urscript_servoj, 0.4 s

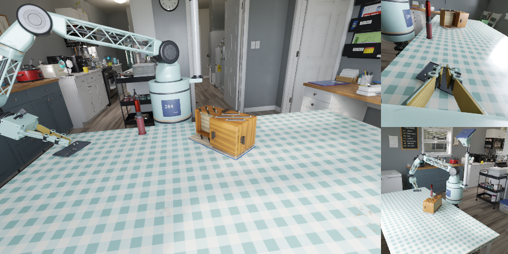R joints 62 71 75 25 90 16, 470 -531 55, 3 86 -50, 100 -3 -1, 10. Torso joints 155. Base. Camera 1326 29 430, -92 7 -39, 10 99 -6
servoj([1.0890, 1.2399, 1.3113, 0.4290, 1.5675, 0.2813])
rq_move(240)
set_torso([0.155])
set_base([0.000, 0.000, 0.0000])

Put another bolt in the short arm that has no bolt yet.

servoj([1.0925, 1.2649, 1.2886, 0.4331, 1.5677, 0.2747])
set_base([0.000, 0.000, 0.0002])
